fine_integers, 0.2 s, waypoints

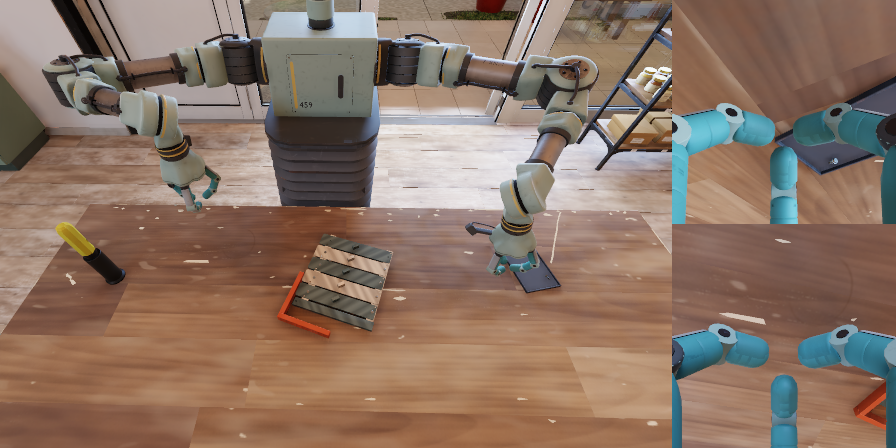R 370 -290 174, 0 0 -100, 30 95 0, 22, tips 0 -19 133, 16 9 132, -16 9 132. L 468 471 55, 11 21 -97, -99 -6 -12, 15, tips 0 15 133, 13 -8 133, -13 -8 133. Base. Camera 896 66 748, -63 -2 -78, -3 100 -1
36960,-28970,17395,-4717,-31019,-9,2187,0,-1941,13263,1621,926,13240,-1616,946,13236,46805,47142,5474,-21291,19821,973,1470,0,1533,13298,1325,-783,13291,-1316,-786,13290,0,0,0

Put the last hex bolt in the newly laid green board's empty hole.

36978,-28993,17378,-4716,-31022,2,2187,0,-1941,13263,1621,926,13241,-1616,946,13236,46812,47745,5389,-21240,19829,1006,1464,0,1526,13300,1369,-748,13293,-1330,-784,13284,0,0,0
